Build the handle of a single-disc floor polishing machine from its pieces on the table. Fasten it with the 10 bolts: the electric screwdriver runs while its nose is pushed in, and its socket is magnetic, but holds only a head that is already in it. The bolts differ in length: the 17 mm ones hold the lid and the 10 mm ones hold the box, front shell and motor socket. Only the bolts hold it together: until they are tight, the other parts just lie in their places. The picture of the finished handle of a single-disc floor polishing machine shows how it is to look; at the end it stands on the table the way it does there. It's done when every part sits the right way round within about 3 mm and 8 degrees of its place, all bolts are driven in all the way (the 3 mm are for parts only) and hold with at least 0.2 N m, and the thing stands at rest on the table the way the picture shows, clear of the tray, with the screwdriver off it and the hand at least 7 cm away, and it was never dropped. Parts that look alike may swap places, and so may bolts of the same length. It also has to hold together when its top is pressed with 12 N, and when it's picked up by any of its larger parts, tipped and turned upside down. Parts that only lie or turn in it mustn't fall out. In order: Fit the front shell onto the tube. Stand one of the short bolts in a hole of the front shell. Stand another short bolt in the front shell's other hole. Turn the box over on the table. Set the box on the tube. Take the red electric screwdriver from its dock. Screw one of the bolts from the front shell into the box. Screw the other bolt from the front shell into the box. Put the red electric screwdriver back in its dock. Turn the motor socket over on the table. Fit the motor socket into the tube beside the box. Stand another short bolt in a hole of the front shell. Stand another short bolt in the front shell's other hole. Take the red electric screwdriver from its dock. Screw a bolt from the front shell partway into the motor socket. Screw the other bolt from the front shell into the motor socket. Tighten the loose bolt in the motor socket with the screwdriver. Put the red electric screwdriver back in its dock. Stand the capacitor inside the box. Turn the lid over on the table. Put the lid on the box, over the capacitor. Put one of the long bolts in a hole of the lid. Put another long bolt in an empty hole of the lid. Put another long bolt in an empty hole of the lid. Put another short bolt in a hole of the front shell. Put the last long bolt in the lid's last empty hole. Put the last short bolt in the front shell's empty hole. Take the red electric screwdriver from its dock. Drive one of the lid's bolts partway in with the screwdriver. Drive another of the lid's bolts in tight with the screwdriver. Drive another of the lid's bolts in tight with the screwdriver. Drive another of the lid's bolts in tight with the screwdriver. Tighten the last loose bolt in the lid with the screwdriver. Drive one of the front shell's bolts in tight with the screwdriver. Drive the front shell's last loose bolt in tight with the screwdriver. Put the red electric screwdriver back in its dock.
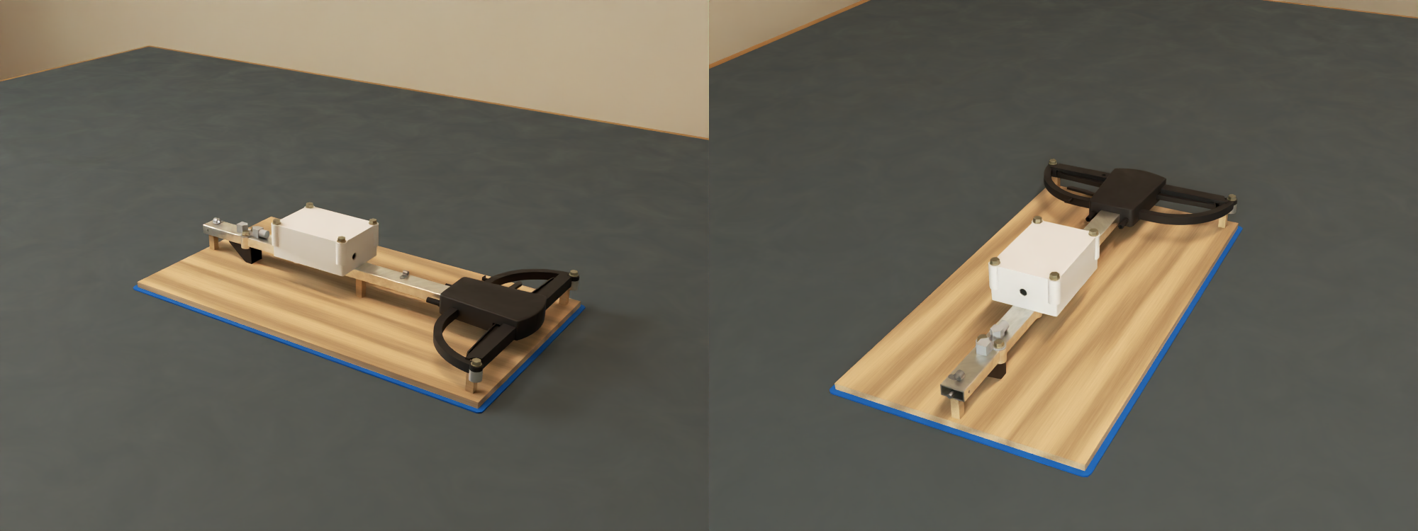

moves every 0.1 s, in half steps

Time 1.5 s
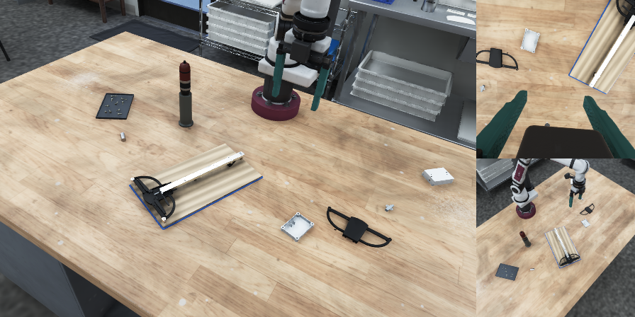C541 R538605416502600500414502551080

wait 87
R502502499500498500500
R505506496500490500500
R510512493500478500500
R521524487500460500500
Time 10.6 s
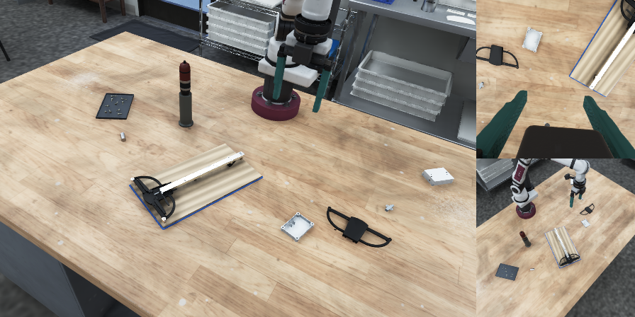C541 R539606415502600500410502544080

R532536481500444500500
R541544476500428500500
R544550473500416500500
R548554472500410500500
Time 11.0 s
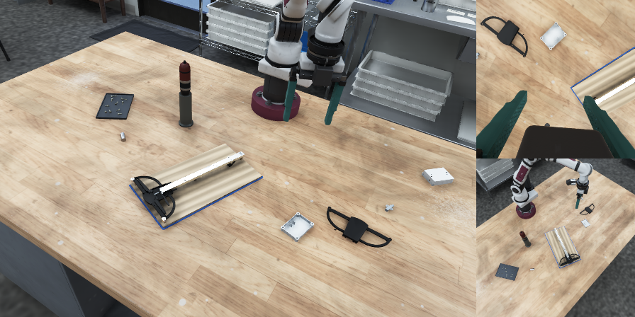C541 R546615410502600502400502496080

R550554471499408498500
R547556470497408499500
R547558468497410499500
R548556468497410499500
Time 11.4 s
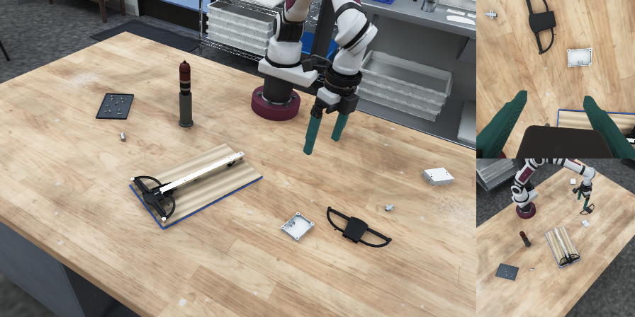C541 R556627403500600503424502435080

R550554467499410498500
R548554468499408498500
R548556468497408499500
R548556468497410499500
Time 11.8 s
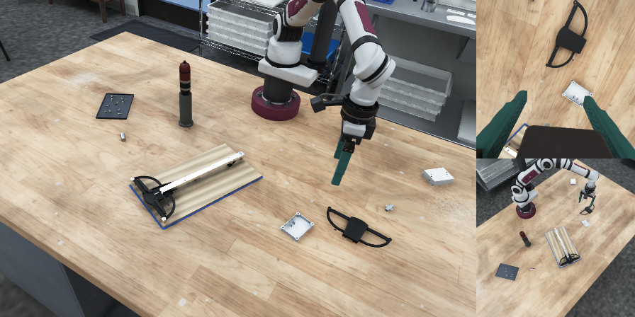C541 R567639395499600503481503402080

R548554468497410499500
R548554468497410499500
R548554466497410499500
R546552466497416499500
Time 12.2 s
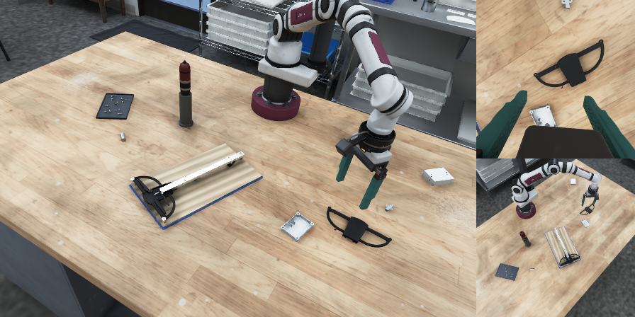C541 R578650388497600502545503411080

R541548470497424499500
R533546479497440499500
R522546484497458499500
R512536490499478498500
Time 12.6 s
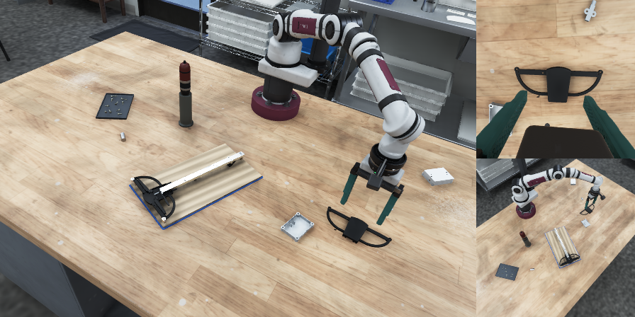C541 R586660383497600501579503439080

R503524497
R500512500
hold
hold
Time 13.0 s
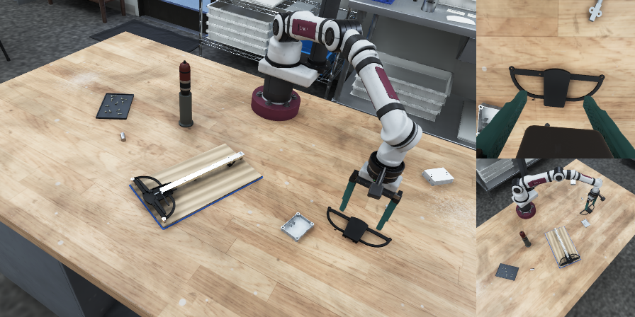C541 R586664383497600501581503442080

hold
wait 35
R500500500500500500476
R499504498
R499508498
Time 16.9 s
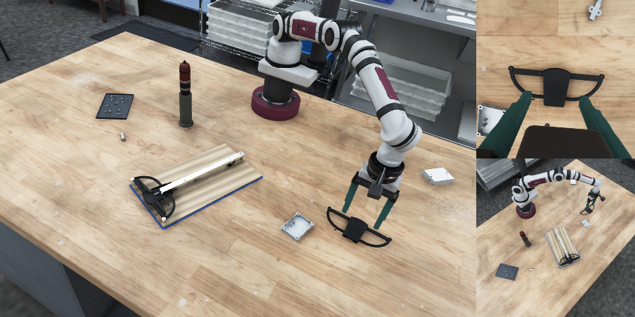C541 R586664383497600501581502442060

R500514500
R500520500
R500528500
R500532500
